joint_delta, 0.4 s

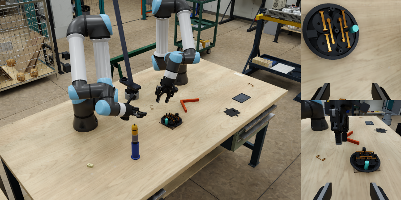R joints -32 -19 147 84 42 -142, 339 -222 143, 0 88 -47, 100 -1 0, 59. L joints 35 2 132 146 72 26, 306 -6 117, -1 -37 -93, -19 -91 36, 64. Camera 1393 -1133 1067, -62 59 -52, 68 73 0

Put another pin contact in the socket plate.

L551482492443562210500
